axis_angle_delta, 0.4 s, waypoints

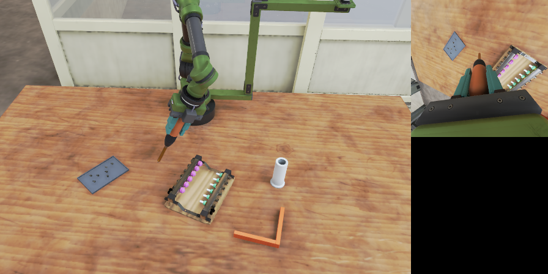R 350 -27 214, -3 -41 -91, -30 87 -38, 32. Camera 1109 109 884, -74 -4 -68, -6 100 0

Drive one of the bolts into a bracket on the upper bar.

position: -3.2 6.9 2.3; rotation: 0.80 -0.21 -0.56 25.8; gripper: 1.6
